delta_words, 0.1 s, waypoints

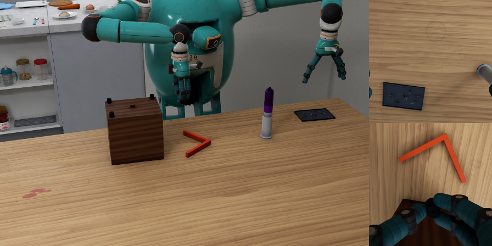R -21 691 1584, 0 100 0, 42 0 -91, 6, tips 0 -12 145, 12 11 147, -12 11 147. L 504 638 1638, 1 100 0, -96 1 -26, 126, tips 0 75 145, 12 -74 147, -12 -74 147. Base. Camera 1650, -1 45 89, 100 1 0

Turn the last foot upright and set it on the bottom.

R left 53 up 21 near 44 ccw 2 close 6t500505499i500496498m500496498 L right 0 tipaway 0 B500500500
